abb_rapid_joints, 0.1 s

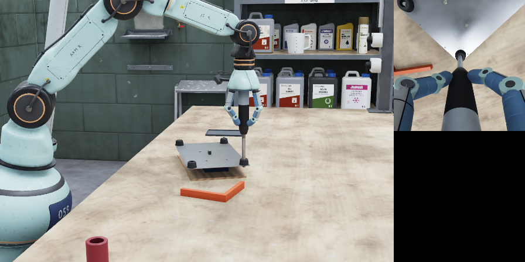R joints -19 27 74 -4 69 -13, 525 180 932, 0 -2 -100, 83 56 -1, 24, tips 0 -19 146, 19 10 146, -17 10 146. Torso joints 155. Base. Camera 680 -1401 1244, -18 96 -21, 98 18 -1
MoveAbsJ [-19.4,26.6,74.5,-4.2,68.8,-13.5], vmax, fine, tool0;
g_MoveTo 23.8;
Set_thumb [0.0,-18.5,145.6];
Set_index [18.6,9.7,146.1];
Set_middle [-17.3,10.5,145.9];
Set_torso [155.0];
Set_base [0.0,0.0,0.0];

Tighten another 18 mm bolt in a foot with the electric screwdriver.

MoveAbsJ [-19.4,26.5,74.4,-4.2,69.0,-13.5], vmax, fine, tool0;
g_MoveTo 9.0;
Set_thumb [0.0,8.2,128.5];
Set_index [-16.7,-9.6,118.4];
Set_middle [16.8,-9.9,118.3];
Set_base [0.0,-0.2,0.0];
